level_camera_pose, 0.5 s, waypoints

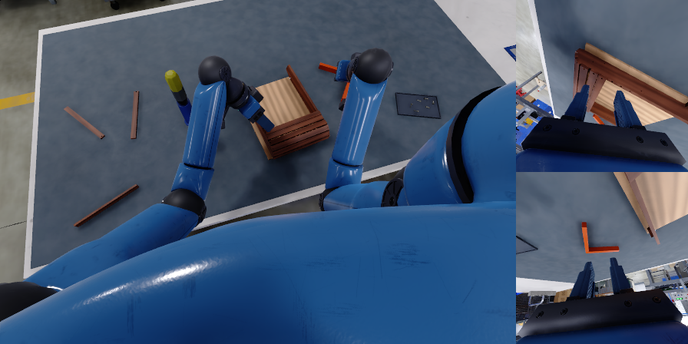R 268 561 537, 10 77 63, -99 0 15, 30. L 19 611 407, 53 85 -1, -49 31 81, 46. Base. Camera 705, 0 93 37, 100 0 0
R567640384510577563401500515030 L505653352553585499451531581046 B500500500

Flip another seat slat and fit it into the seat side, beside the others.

L477654346546587517425528560046
